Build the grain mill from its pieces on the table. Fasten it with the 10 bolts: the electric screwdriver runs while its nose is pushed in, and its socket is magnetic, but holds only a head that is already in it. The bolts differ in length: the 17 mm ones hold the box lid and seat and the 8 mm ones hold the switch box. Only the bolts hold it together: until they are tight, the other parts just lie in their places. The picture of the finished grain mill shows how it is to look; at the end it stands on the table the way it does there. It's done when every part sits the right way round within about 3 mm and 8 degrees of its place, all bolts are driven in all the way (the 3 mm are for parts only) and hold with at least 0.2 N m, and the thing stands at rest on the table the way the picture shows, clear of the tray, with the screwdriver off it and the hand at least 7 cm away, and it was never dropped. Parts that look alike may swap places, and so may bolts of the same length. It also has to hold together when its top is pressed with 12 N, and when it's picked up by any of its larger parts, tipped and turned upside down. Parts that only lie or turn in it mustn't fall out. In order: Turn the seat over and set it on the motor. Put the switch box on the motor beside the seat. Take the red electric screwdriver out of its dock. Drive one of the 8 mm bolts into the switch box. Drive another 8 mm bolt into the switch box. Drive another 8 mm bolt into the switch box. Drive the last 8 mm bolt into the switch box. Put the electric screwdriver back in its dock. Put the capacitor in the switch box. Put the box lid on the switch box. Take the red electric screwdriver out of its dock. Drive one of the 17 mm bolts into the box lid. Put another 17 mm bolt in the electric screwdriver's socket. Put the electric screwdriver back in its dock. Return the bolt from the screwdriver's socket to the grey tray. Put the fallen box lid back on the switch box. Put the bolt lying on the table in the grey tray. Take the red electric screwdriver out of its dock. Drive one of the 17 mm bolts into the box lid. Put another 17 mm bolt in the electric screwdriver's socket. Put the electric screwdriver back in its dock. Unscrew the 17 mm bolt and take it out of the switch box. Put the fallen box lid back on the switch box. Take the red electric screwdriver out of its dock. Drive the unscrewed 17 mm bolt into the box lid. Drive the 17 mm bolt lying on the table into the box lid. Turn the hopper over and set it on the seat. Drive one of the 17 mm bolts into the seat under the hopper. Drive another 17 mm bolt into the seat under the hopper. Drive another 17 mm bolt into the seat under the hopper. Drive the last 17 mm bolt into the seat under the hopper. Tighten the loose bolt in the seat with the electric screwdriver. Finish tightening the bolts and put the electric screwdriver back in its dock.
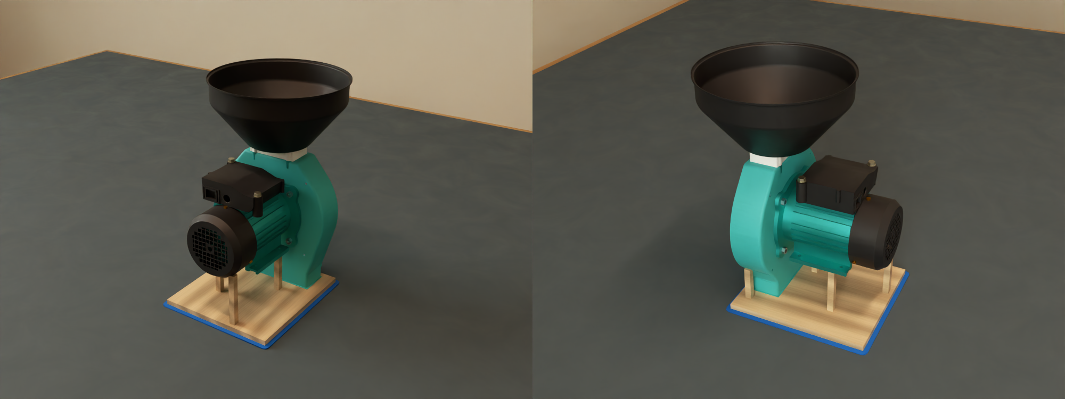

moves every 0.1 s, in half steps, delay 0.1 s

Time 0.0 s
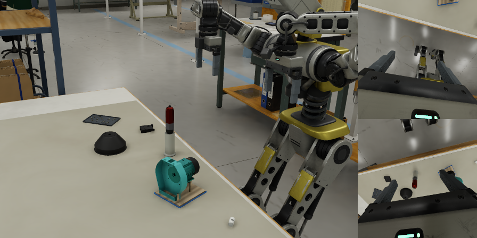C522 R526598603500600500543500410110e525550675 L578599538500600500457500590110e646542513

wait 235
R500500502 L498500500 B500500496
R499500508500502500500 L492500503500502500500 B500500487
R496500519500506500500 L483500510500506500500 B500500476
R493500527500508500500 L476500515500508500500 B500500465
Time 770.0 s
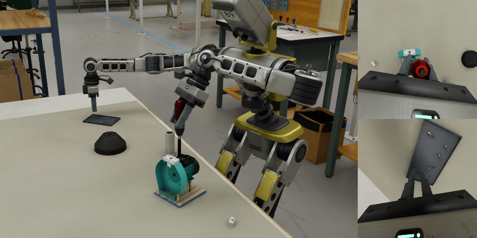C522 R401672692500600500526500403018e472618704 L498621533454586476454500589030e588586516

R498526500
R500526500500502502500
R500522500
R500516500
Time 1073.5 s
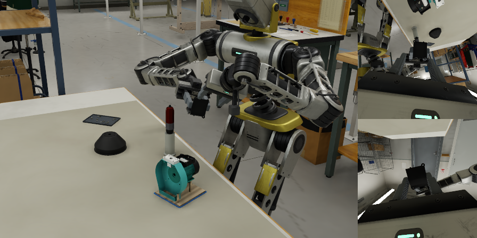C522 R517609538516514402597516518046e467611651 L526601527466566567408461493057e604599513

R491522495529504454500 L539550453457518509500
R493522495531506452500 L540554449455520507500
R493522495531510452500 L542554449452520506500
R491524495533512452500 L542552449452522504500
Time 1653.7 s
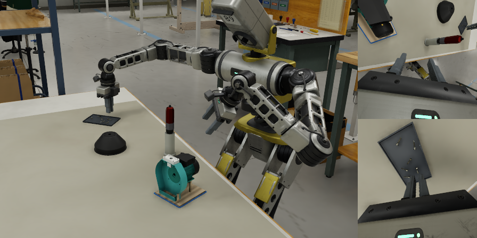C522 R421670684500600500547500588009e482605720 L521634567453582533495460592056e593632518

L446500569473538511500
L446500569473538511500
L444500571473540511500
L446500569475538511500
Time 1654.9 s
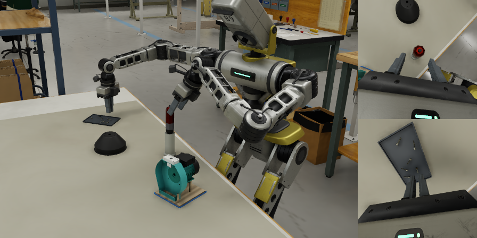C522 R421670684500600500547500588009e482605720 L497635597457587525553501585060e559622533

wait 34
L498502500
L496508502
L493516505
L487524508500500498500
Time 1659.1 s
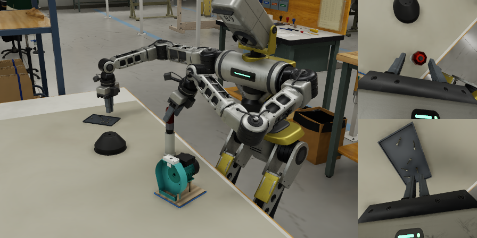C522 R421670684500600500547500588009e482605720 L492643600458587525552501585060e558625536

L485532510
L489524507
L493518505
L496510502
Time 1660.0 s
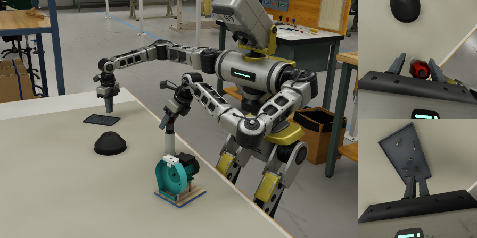C522 R421670684500600500547500588009e482605720 L489651602457587525552501586060e557629539

L500500500500500500460
L500500500500500500470
hold
L500498500
L500492500
L500482500
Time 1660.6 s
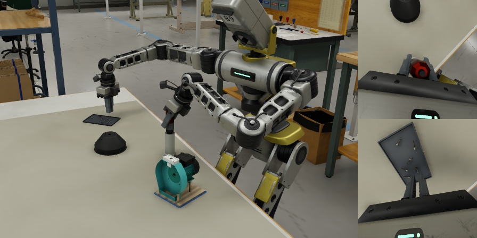C522 R421670684500600500547500588009e482605720 L489651602458587525552501586030e557629539

L500470500
L500454500
L500442500
L500432502
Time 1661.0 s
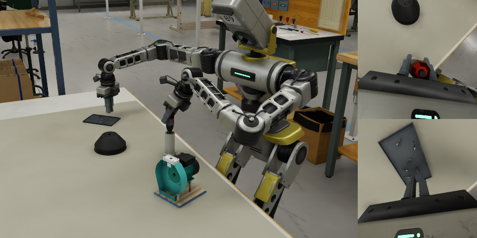C522 R421670684500600500547500588009e482605720 L489643602458587525552500586030e555624539

L500426500
L500432500
L500444500
L500462500
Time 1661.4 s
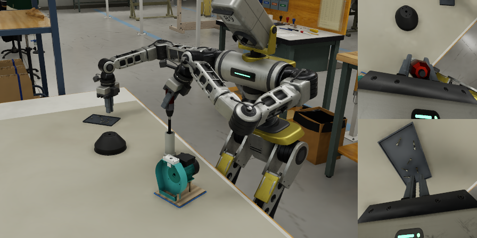C522 R421670684500600500547500588009e482605720 L489628602458587525552501586030e552616540

L500476500
L500488500
hold
hold
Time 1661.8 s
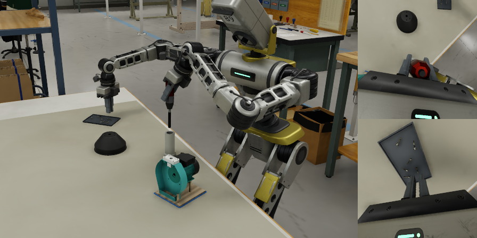C522 R421670684500600500547500588009e482605720 L489624602458587525552501586030e551614541

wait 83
R500502500
R502508500500498500500
R502518502500496500500
R502528502500496500500
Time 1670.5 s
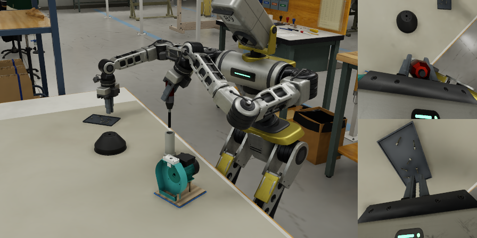C522 R421672684500600500546500589009e482605720 L489624602457587525552501586030e551614541

R502532500500496500500
R500528500
R500524500
R502518500
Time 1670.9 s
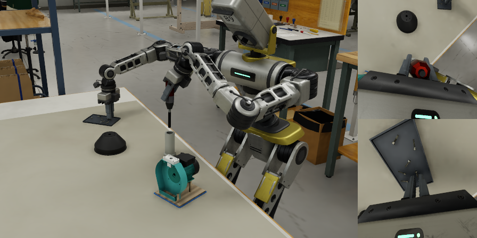C522 R421678684500600500544500590009e481606719 L489624602458587525552501586030e551614541

R500512500
R500508500
hold
hold
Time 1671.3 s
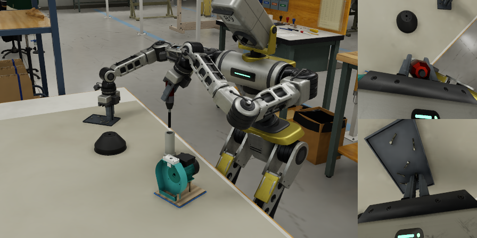C522 R421680684500600500544500590009e481606719 L489624602457587525552501586030e551614541

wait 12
R500502500500500500497
hold
R500502500500500500497
R500498500 L500498500
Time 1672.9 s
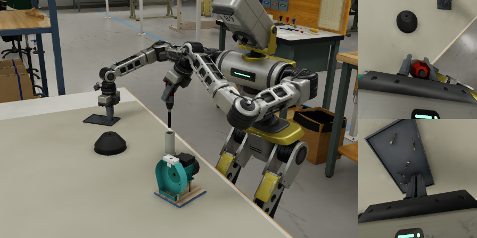C522 R421680684500600500544500590002e481606719 L489624602457587525552501586030e551614541

R500490500
R500480500500500500509
R502470500
R502470500
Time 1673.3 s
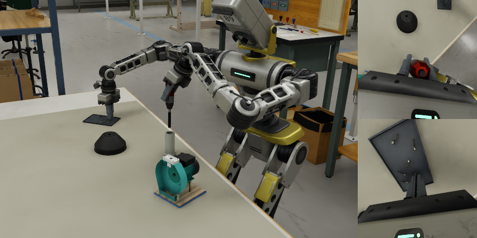C522 R421677684500600500544500590002e481605719 L489624602458587525552501586030e551614541

R500478500500500500509
R498486500
hold
hold
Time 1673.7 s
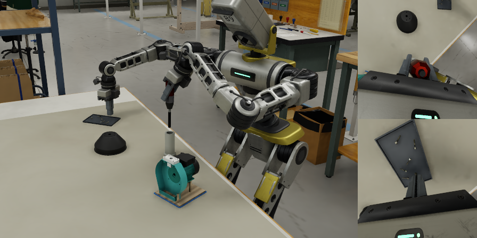C522 R421673684500600500544500590002e482605720 L489624602458587525552501586030e551614541

hold
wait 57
R504498496498504498500 L499496494500498500500
R507498487498510498500 L496490484500492498500
R511494473493520495500 L490482469498484496500
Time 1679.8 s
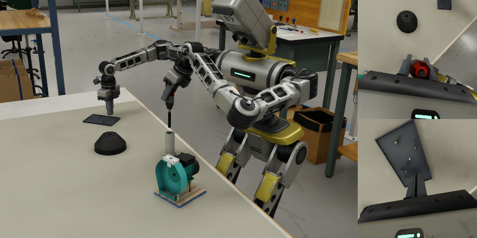C522 R422673683501600499547500589002e482605720 L489623601457587524551501586030e551613540

R517490456491534491500 L484474454498474496500
R523488443488544487500 L480466436500464496500
R528486434486550484500 L477460424500458496500
R528484430486554482500 L474458418498456496500
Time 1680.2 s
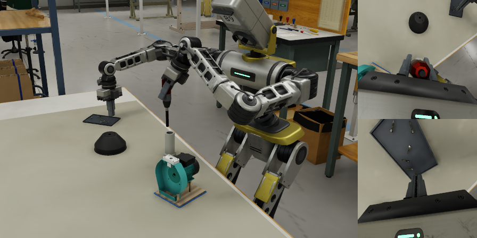C522 R426671672507599491569502572002e480605718 L485617590456589514530500595030e552606539

R528482428487554479500 L475456420498456498500e511444489
R530482428489554479500 L475456420498456500500e515438488
R530482430491554477500 L476454420498456502500
R530482430491554473500 L475454420498456502500
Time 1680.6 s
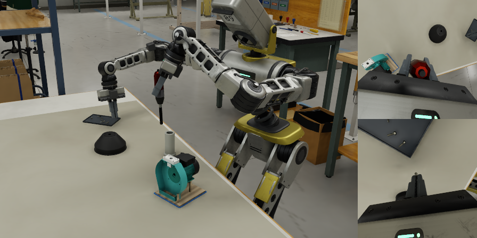C522 R432667656515596477593494538002e478606715 L479608572455589497496501600030e554595537

R530482428491552473500 L475454420498456504500
R530484430493552471500 L477462426499458506500
R530482430494550468500 L480474436499464506500
R530482430496550466500 L484490454498474504500
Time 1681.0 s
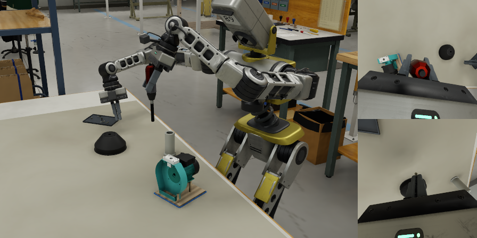C522 R439663641524590464597474499002e475607712 L474599555456588482464501593030e554588539

R528482430498548466500 L491502471498484504500
R528482430498546464500 L496510486498492502500
R530484430498546462500 L500512496
R530482432499546460500 L500508500
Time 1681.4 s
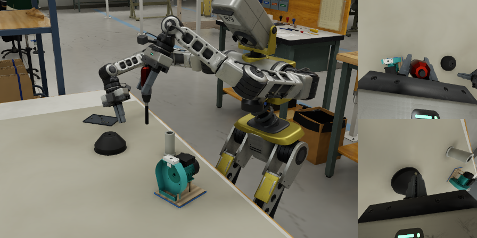C522 R445659625532582452580450467002e472609707 L472600549456587477454501589030e554589539

R530480430501544460500
R530480430503542457500e485500474
R528480432503540455500
R528478432503538455500
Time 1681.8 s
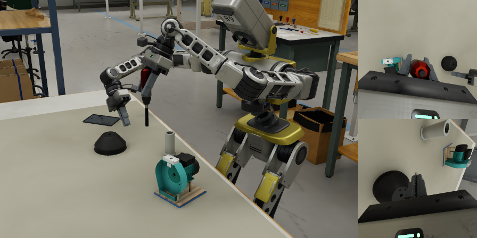C522 R451655611538573443550432446002e469609703 L472601549456587477454501589030e554589539

R528480432505538453500
R528480432507536453500
R528480432507534453500
R528480432506532451500
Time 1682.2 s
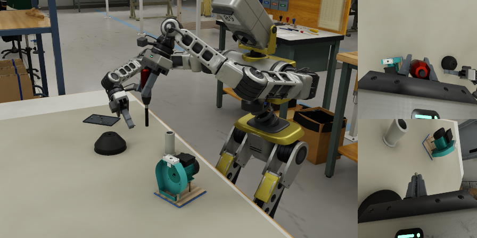C522 R458650594544559432501425434002e466612694 L472601549456587477454501589030e554589539

R528480432506530449500e488504463
R528480432508526447500
R528480432508524447500
R528480432510524448500e493526459
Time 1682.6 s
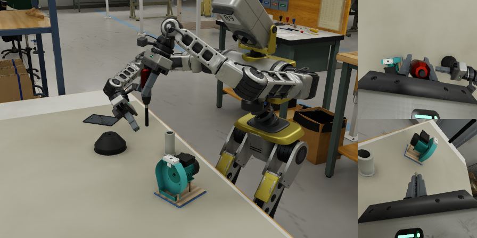C522 R465646578550544425458437435002e463614685 L472601549456587477454501589030e554589539

R528480432510522446500e497540458
R528480432510520444500e501546454
R526478432510518444500e504548451
R525480439510514448500e509546453
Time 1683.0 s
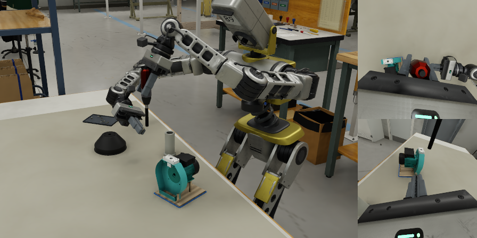C522 R471641563552529420427467440002e463623675 L472601549456587477454501589030e554589539

R522482445510512452500e511542456
R517486458508510463500
R511492473505506475500e507522477
R504494485503502488500
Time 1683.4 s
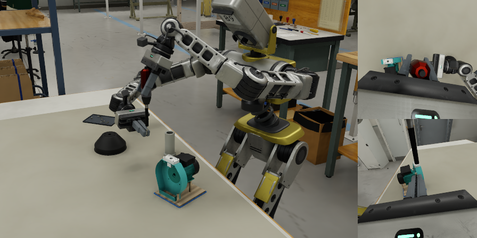C522 R475638552553517417416497445002e465630667 L472601549456587477454501589030e554589539

hold
hold
hold
hold
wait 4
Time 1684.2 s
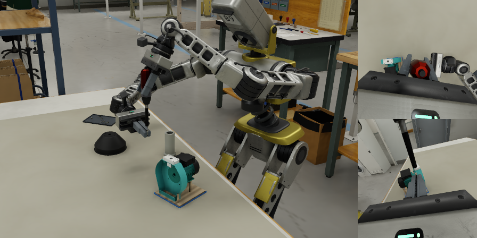C522 R476637551554516417416500446002e465631666 L472601549456587477454501589030e554589539

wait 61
L500506502
L500512504
L502516502
L502514500
L500514500
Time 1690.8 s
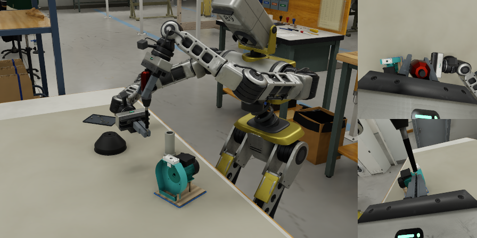C522 R476637551554516417416500446002e465631666 L472604549456587477454501589030e554591538

R500498500496500498500 L500512500
R502496498487500491509e514534498 L500510500
R502496498480500488500e523554493 L500506500
R502494498478500486500 L500508502
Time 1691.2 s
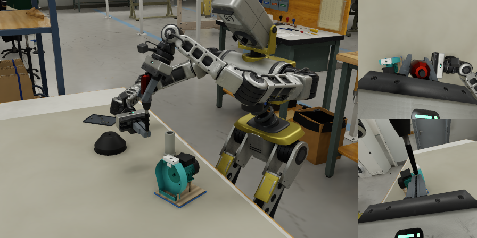C522 R476638550554510416416500446003e468637665 L472606549456587477454501589030e554593537

R500492498480502488500e527548491 L500510502
R500494498489502493500 L500512502
R500494500496500496500
hold
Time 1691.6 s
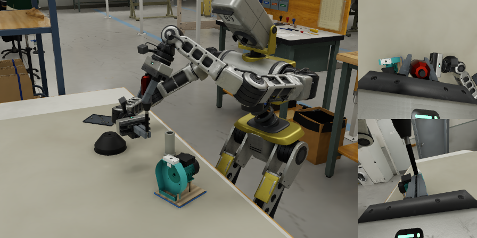C522 R476638550553498416416500447003e471643664 L472607549456587477454501589030e554593537

L500504500
L500498500
L500492500
L500494500
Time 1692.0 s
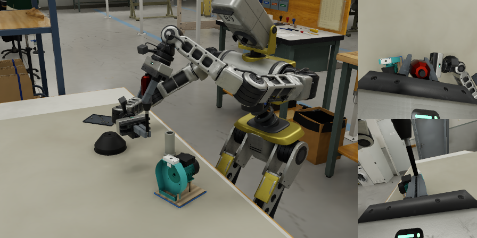C522 R476637550554497416416500446002e471643664 L472606549456587477454501589030e554593537

hold
hold
hold
hold
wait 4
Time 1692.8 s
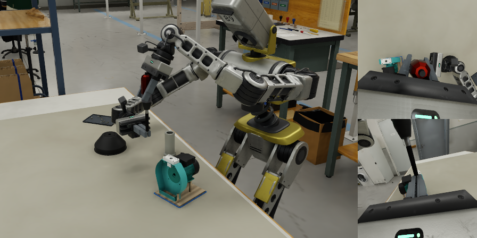C522 R476637550554497416416500446002e471643664 L472606549457587477454501589030e554593537

hold
hold
hold
hold
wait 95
